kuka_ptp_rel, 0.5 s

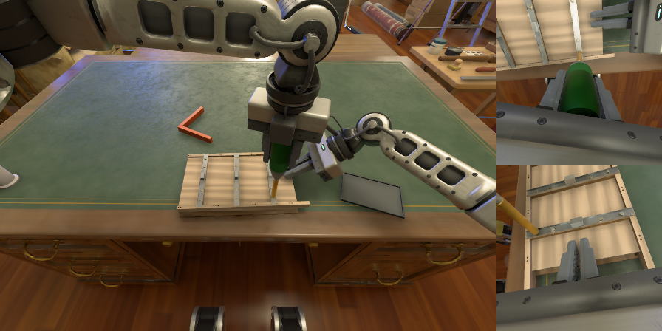R joints 40 44 -50 93 -80 67 -65, 443 -103 49, -3 76 -65, 100 4 1, 5. L joints 104 5 -97 94 -77 83 70, 373 -59 181, 1 0 -100, -31 -95 0, 37. Torso joints 355. Base. Head 0 50. Camera 117 0 464, 64 0 -77, 0 -100 0

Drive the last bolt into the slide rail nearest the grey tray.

R: PTP_REL {A1 0.02, A2 -0.03, A3 0.00, A4 -0.08, A5 0.03, A6 0.04, A7 -0.03}
R: GRIP(7.7)
L: PTP_REL {A1 -0.52, A2 -0.01, A3 -0.50, A4 0.04, A5 -0.53, A6 -0.51, A7 -0.01}
L: GRIP(0.0)
